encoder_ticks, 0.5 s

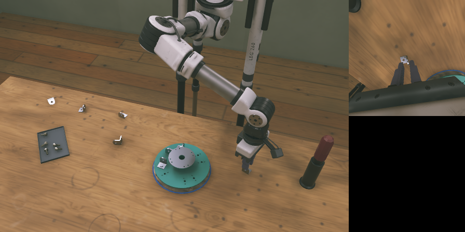R joints 22 110 -107 106 -74 69 10, 674 232 50, 0 0 -100, 92 -38 0, 16. Torso joints 554. Base. Camera 1332 214 869, -68 -23 -70, -31 95 -1
2293,3305,834,3249,1210,2835,2167,16,554,0,0,2048

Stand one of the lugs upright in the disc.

2285,3282,808,3246,1183,2815,2167,16,554,0,0,2048
